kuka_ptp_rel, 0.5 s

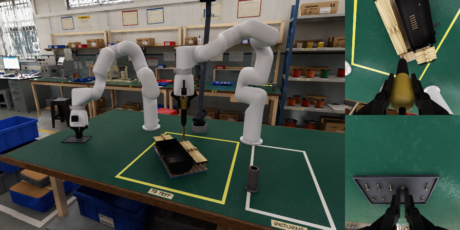R joints -49 17 2 134 31 26 87, 391 -657 33, 25 8 -97, -30 96 0, 8. L joints 30 -14 24 126 6 67 -110, 291 -6 256, 1 0 -100, 34 -94 0, 35. Camera 1280 342 530, -88 -37 -30, -38 92 -2

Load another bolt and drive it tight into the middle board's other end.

R: GRIP(9.0)
L: PTP_REL {A1 0.08, A2 0.17, A3 0.13, A4 0.77, A5 0.00, A6 -0.92, A7 0.13}
L: GRIP(0.0)
